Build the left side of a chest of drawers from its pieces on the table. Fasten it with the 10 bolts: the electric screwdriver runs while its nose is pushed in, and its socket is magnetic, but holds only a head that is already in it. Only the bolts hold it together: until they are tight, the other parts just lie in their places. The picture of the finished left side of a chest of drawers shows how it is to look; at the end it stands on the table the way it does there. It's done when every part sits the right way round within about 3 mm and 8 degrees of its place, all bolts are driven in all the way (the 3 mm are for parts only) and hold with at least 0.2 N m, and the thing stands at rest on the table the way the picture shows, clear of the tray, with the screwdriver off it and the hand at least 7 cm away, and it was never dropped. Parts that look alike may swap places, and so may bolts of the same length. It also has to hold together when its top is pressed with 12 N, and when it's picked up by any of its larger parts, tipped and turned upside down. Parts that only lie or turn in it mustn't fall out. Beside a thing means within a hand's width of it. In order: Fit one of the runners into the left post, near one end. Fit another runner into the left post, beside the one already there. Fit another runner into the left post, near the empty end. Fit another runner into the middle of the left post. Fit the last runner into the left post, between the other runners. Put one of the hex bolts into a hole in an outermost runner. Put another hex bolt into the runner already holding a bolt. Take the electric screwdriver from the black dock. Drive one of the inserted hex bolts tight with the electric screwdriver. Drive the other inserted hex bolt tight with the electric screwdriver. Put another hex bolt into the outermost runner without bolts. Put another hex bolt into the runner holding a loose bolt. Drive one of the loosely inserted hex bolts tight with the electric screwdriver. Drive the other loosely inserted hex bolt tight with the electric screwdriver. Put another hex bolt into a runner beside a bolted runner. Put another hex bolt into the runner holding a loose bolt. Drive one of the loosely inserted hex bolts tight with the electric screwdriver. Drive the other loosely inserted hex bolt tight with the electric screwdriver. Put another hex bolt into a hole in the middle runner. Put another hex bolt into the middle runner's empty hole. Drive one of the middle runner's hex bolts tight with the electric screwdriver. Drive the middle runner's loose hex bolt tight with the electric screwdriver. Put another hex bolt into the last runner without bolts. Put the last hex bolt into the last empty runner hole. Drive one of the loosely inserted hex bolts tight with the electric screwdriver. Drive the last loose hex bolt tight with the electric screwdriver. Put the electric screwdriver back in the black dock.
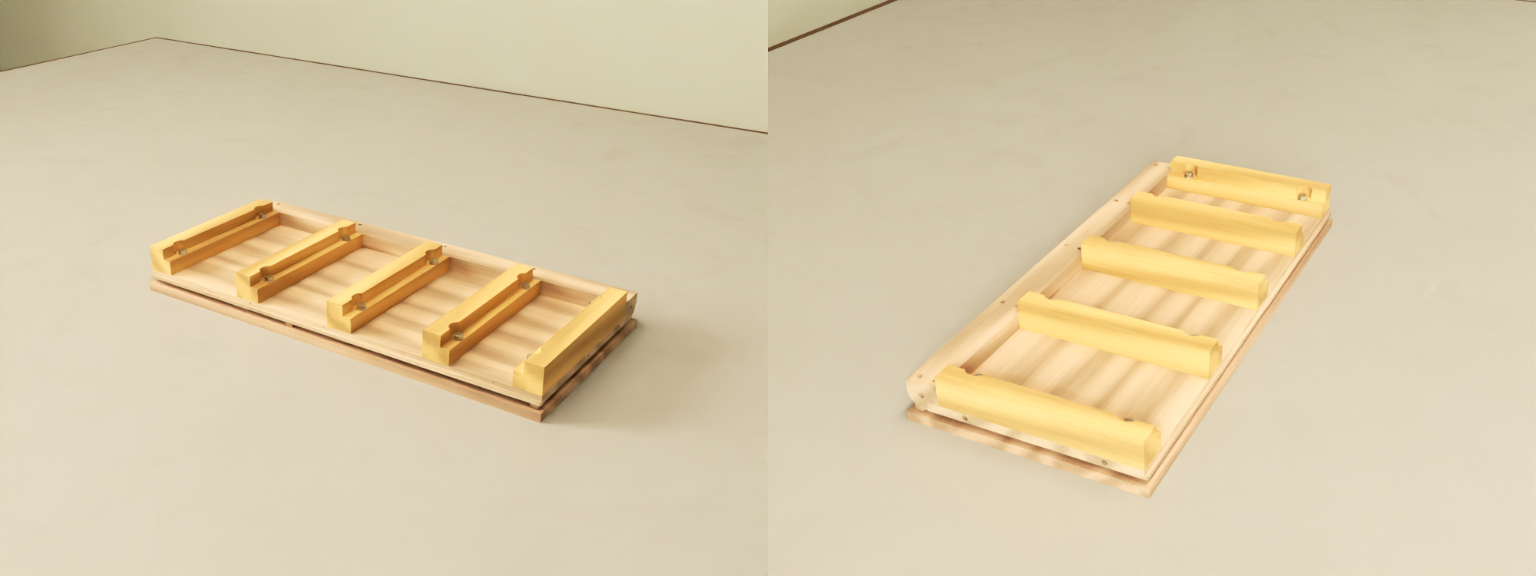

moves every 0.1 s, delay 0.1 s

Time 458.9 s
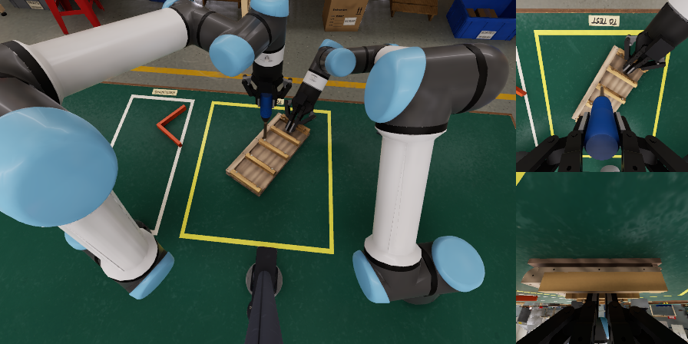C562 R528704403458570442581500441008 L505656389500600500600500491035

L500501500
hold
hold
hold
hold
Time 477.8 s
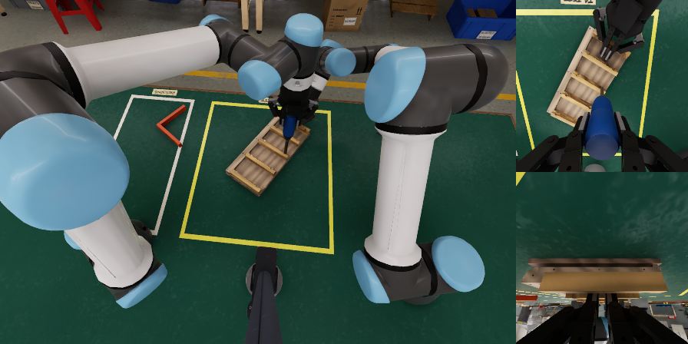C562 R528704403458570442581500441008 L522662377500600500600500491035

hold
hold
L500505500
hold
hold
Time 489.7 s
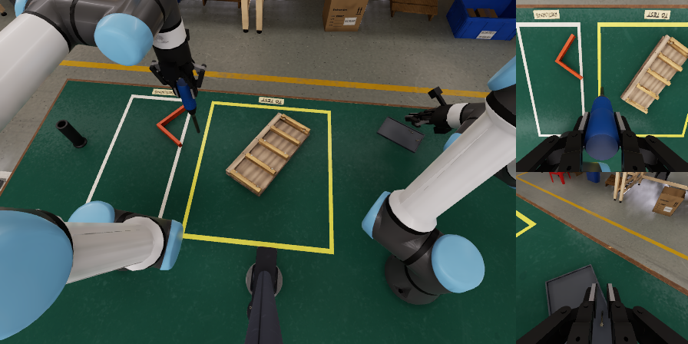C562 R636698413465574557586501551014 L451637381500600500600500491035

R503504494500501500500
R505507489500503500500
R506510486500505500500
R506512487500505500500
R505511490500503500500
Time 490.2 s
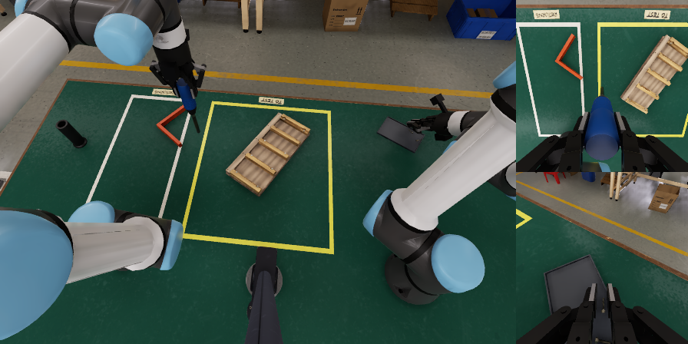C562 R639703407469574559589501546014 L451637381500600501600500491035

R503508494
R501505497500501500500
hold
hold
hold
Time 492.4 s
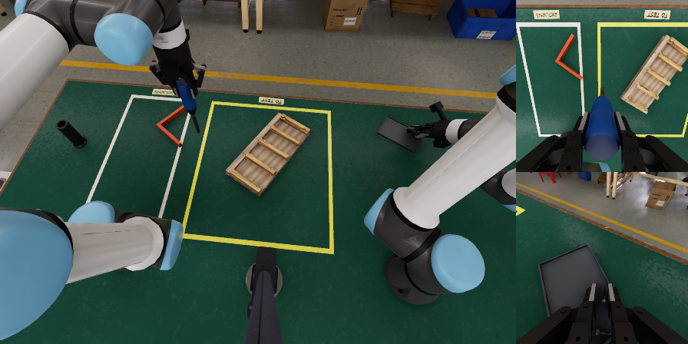C562 R640706406470574560590501544014 L451637381500600501600500491035

R499503500
hold
hold
R500502501499500500486
hold
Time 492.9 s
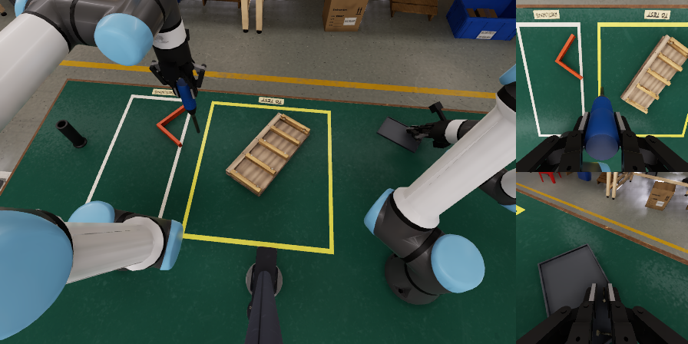C562 R640707406470574560590501544013 L451637381500600501600500491035

hold
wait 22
R500500500
R500498500
R499493500
R498488499
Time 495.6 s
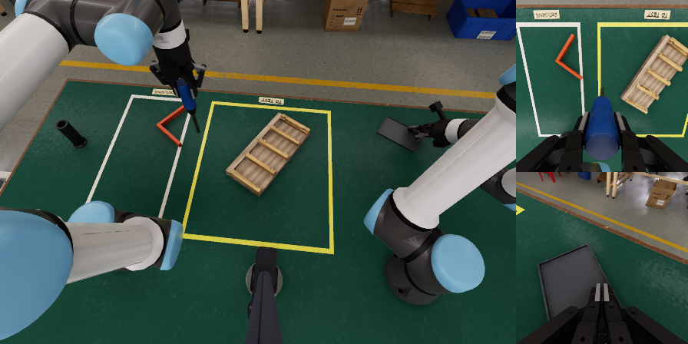C562 R640706406470575559590501544002 L451637381500600500600500491035

R494486499498501500500
R488486500495503501500
R479489502492504501500
R471492502489506500500
R464495502487507501500
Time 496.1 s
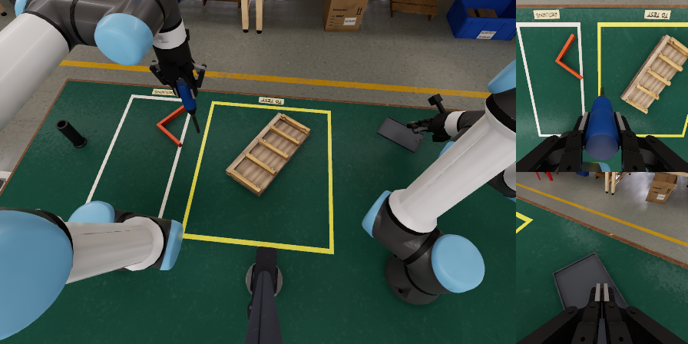C562 R632699406472579554592506540002 L451637381500600500600500491035

R460498501485508501500
R458499501485509501500
R456499501485509502500
R456499500484509502500
R456498501484509502500
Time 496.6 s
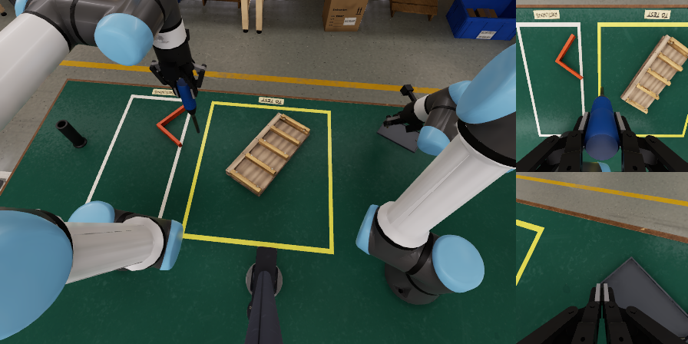C562 R609699406477591534596516521002 L451637381500600500600500491035

R457498501484509502500
R457499500484509502500
R456498500484509502500
R457498500485508502500
R456499501484509502500
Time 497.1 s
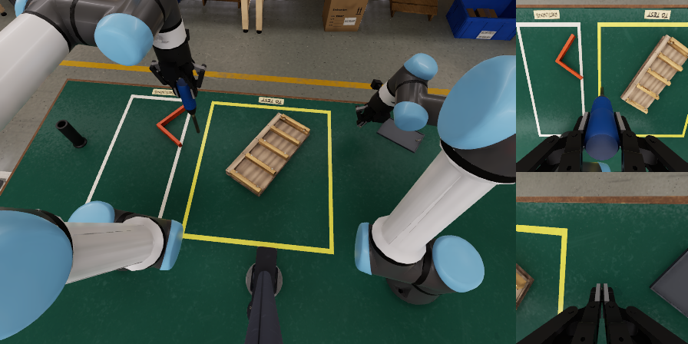C562 R585698406479598508598521498002 L451637381500600501600500491035

R457498502485509502500
R456498503485509502500
R456498503484509503500
R456498502484509503500
R456497501485509503500
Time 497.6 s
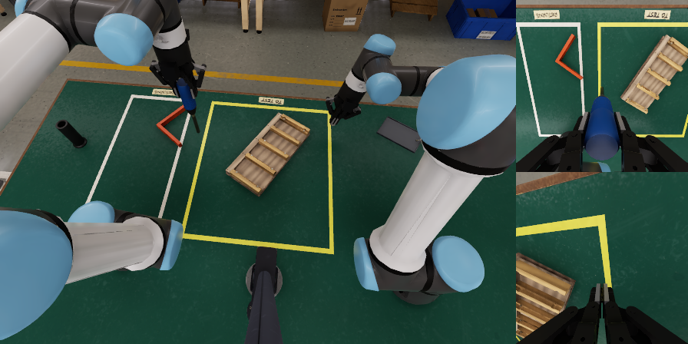C562 R561697406477596483595518475002 L451637381500600501600500491035

R456498501485509503500
R455498502484509503500
R455499503484509503500
R456500503484509503500
R458501502485509503500
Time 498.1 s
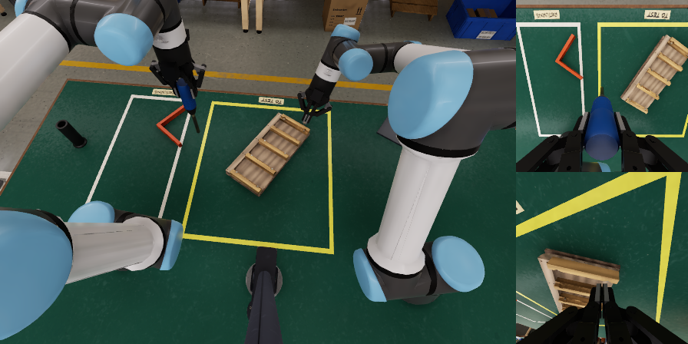C562 R536695406470587461589510455002 L451637381500600501600500491035

R462500502486509502500
R469503502488507502500
R476507502491505503500
R485509502494504502500
R493510501497502501500
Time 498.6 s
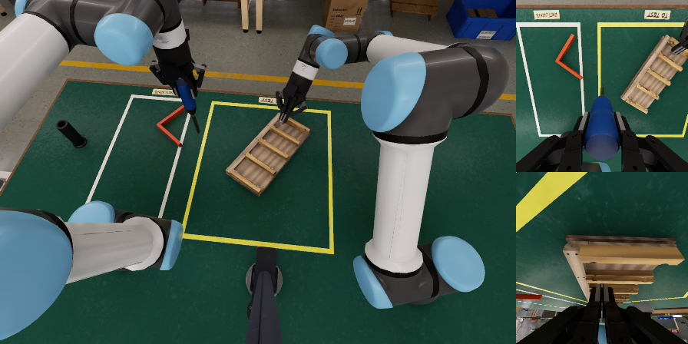C562 R519697407463576447582500443002 L451637381500600501600500491035

R497509501499501501500
R499506501
R500503501
hold
hold
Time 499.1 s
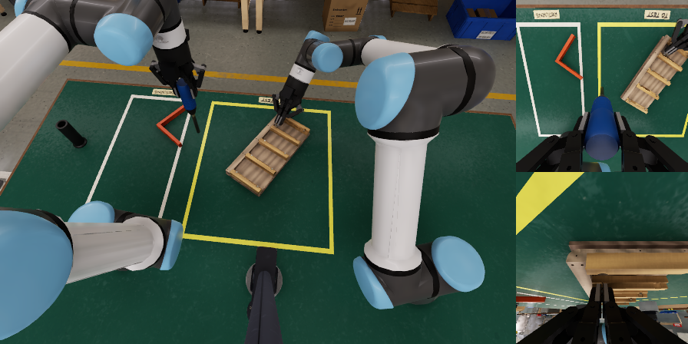C562 R517700407461575446581499441002 L451637381500600501600500491035

hold
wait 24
R500502500
R500503500
R500504500
R500504501
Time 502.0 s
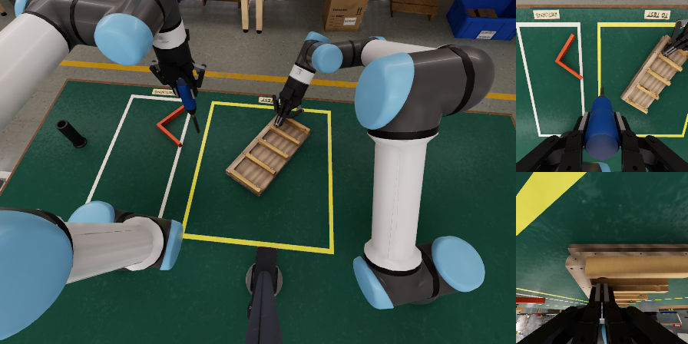C562 R517702407461575446581500441002 L451637381500600501600500491035

R500504500
R501503500
R500503500
R500501500
hold
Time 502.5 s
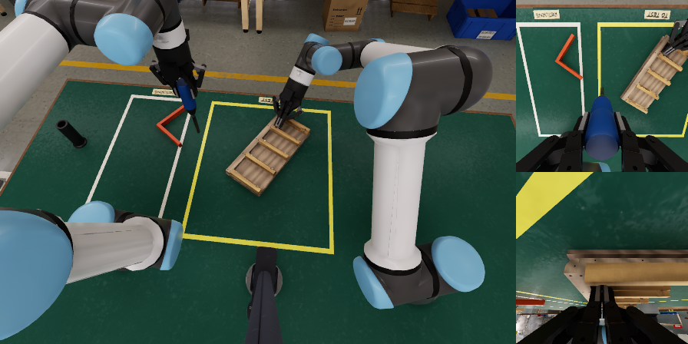C562 R517703407461575446581500441002 L451637381500600500600500491035

hold
hold
hold
R500501500
R500502500
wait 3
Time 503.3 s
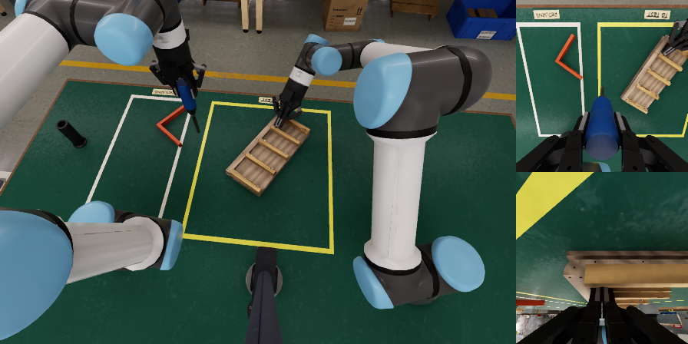C562 R517703407461575446581500441002 L451637381500600501600500491035

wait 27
R500499500
hold
R500499500500500500514
R500500500500500500503
hold
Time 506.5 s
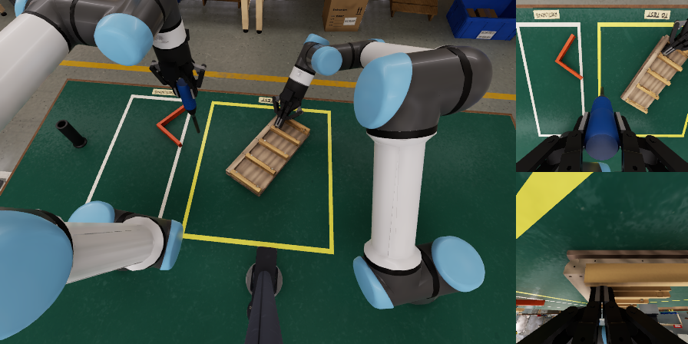C562 R517703407461575446581499441018 L451637381500600500600500491035

hold
R499500500
R499500501
R501499502
R502497503
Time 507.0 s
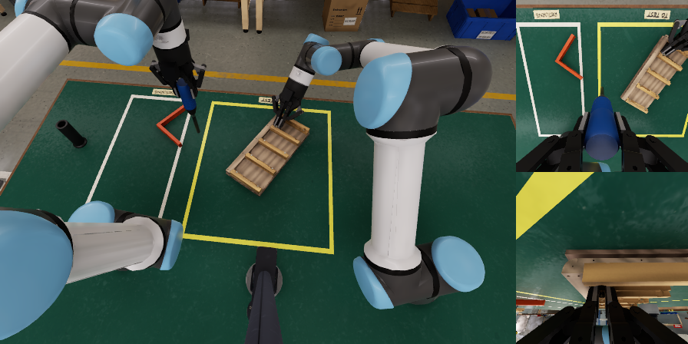C562 R517703408461575446581500441008 L451637381500600500600500491035

R503494504
R503489504
R503484503
R507480502501501499500
R513480501502501497500
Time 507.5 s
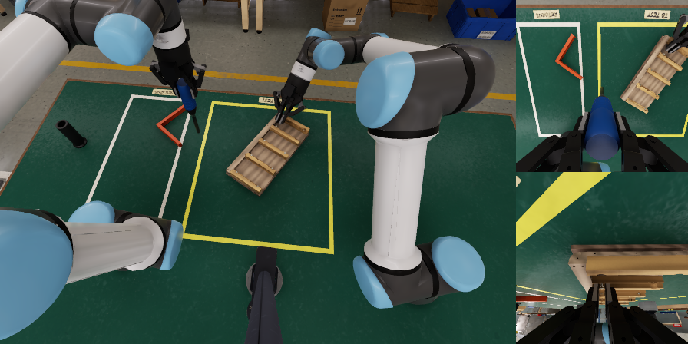C562 R519697409461575446581500441008 L451637381500600500600500491035

R521484500503502494500
R529489498505503492500
R540495496507504490500
R548499495509505487500
R553502494510506486500
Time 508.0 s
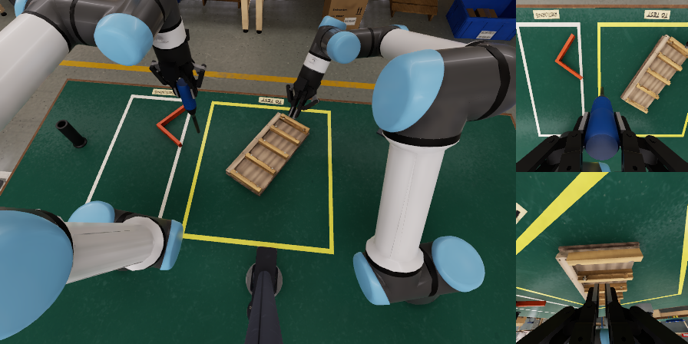C562 R535691409470585456577495436008 L451638381500600500600500491035

R552501493510506486500
R554501493510506485500
R554500495511505484500
R555501495511505484500
R553502496510506485500
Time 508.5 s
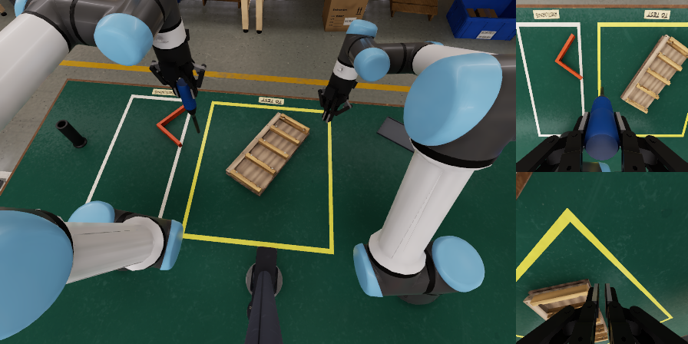C562 R565692406490597476567489427008 L451637381500600500600500491035

R554503496510506485500
R554503495511506484500
R553503495511506484500
R552503495510505485506
R553503494510505485500
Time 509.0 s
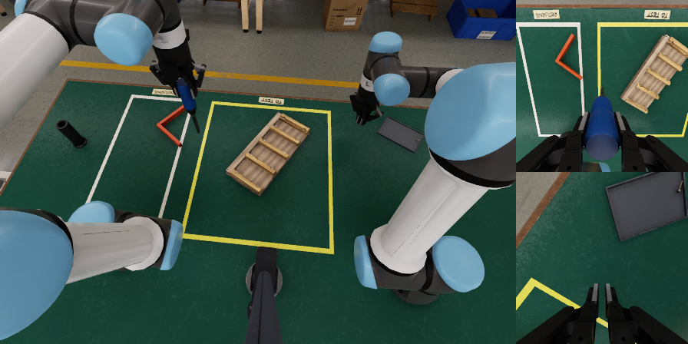C562 R594694404514599495555488417009 L451637381500600500600500491035

R554503494510506484500
R555502494510506484500
R556502494510506484500
R555503494511506484500
R555504494511506484500
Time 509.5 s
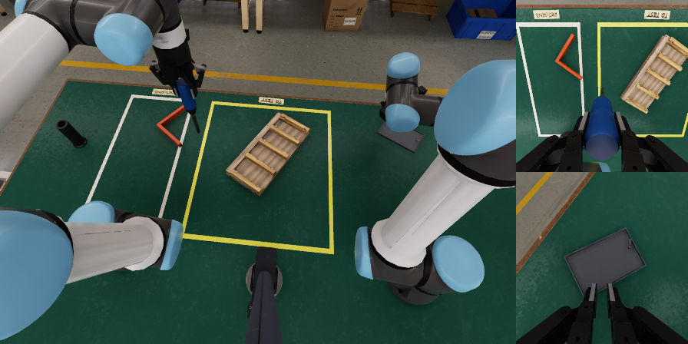C562 R624695401540591511542492410014 L451637381500600501600500491035

R551503494510505486500
R546504495508505487500
R537505496507504489500
R528506497505503491500
R517505499503502494500
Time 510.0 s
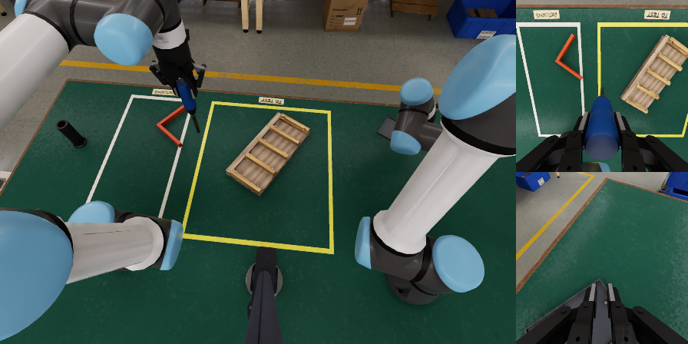C562 R648697399559578520533499406014 L451637381500600501600500491035

R507504500502501497500
R502503501
hold
R500501500500500499500
hold
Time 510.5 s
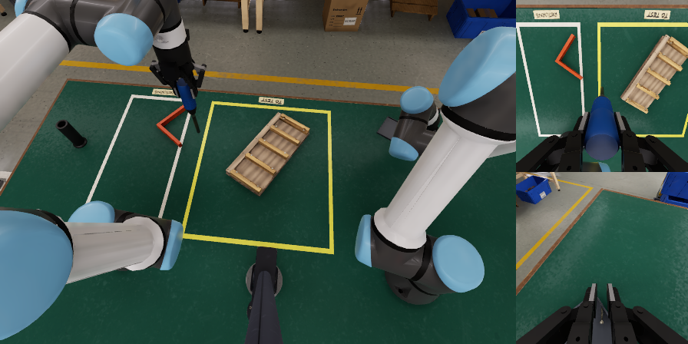C562 R652699399563575521532500405014 L451637381500600501600500491035

hold
hold
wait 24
R497501500
R494502499
R489504497500501500500
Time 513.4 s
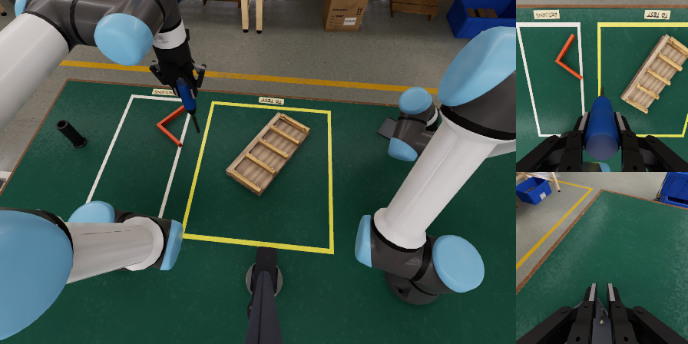C562 R651699399563575521532500405014 L451637381500600500600500491035

R486506495
R485507495500501500500
R485508496500502500500
R489508498
R493507499
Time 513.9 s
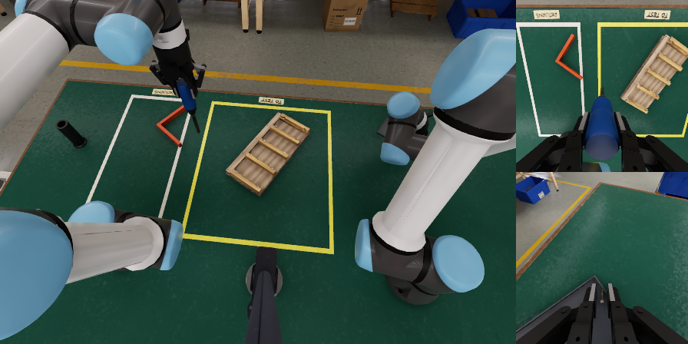C562 R643703396564574519529500404014 L451637381500600501600500491035

R497505500
R499502501
hold
R500500500
hold
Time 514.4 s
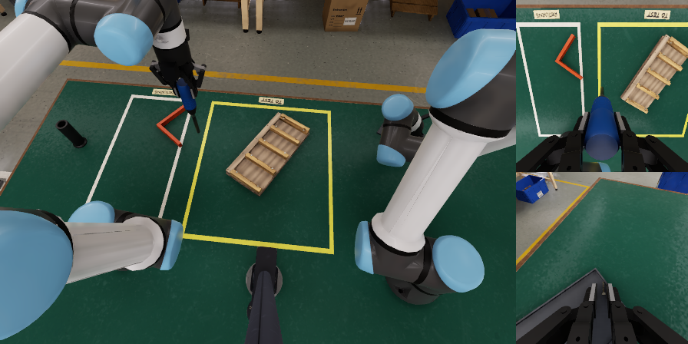C562 R642705396564575519529500404014 L451637381500600500600500491035

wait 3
R500501500
R500502500
R500503500
R500503500
R500503500
R501503500
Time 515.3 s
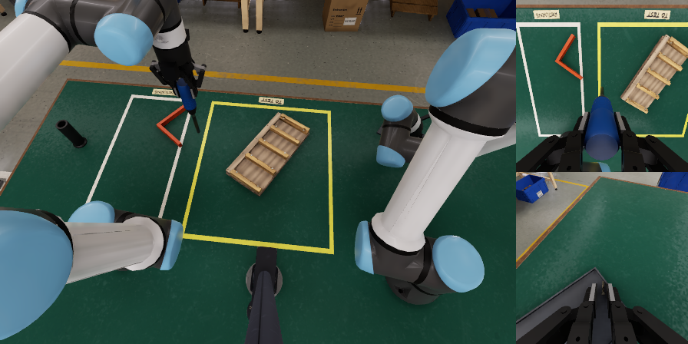C562 R642706396564575519529500404014 L451637381500600501600500491035

R501503500
R500503500
R500500500
hold
hold
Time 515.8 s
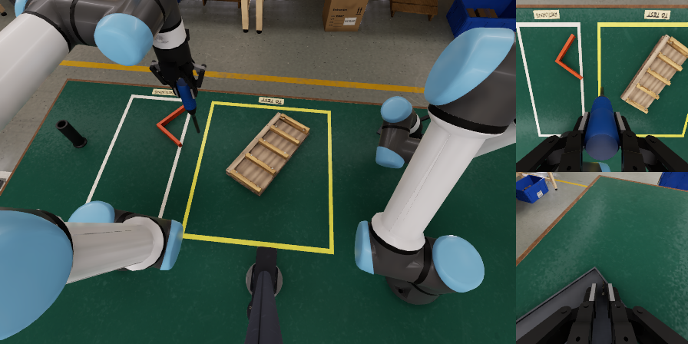C562 R642706396564574519529500404014 L451637381500600501600500491035

hold
hold
hold
R500500500500500500486
hold
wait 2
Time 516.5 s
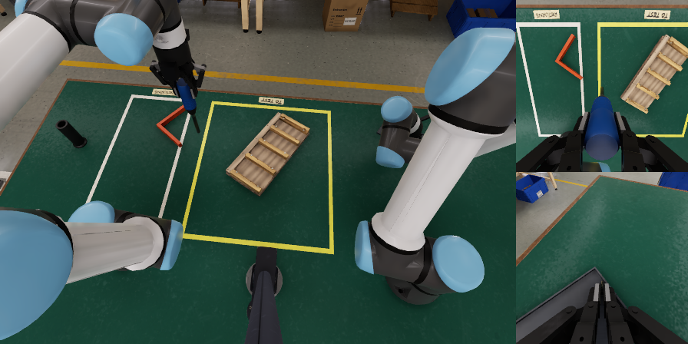C562 R642707396564574519529500404005 L451637381500600500600500491035

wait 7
R499499500
R498499500
R496498501
R494498502
R493499503
